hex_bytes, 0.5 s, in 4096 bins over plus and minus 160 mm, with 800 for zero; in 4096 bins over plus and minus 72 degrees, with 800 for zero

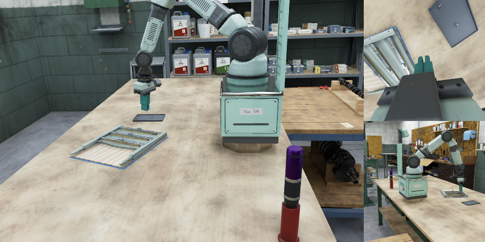R -184 424 1415, -7 100 6, 57 -1 82, 5. Camera 1284, -2 33 94, 100 5 0

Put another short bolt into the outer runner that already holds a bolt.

5A25B580D7EF6C5470EEE
